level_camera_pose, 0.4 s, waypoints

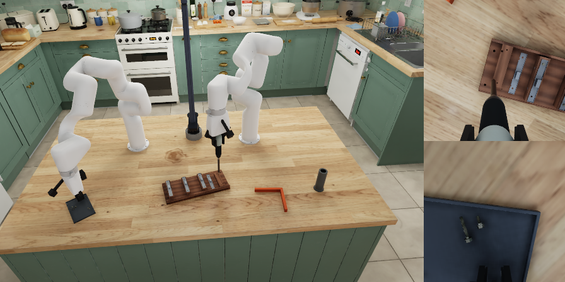R -649 988 930, -1 100 -1, -68 0 73, 11. L 5 788 1066, 1 100 -3, -84 -1 -54, 34. Camera 1028, -2 60 80, 100 3 0
R338747483499600499432500573011 L501697516501600497416499446034

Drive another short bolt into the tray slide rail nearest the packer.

L501698516501600497416499446000
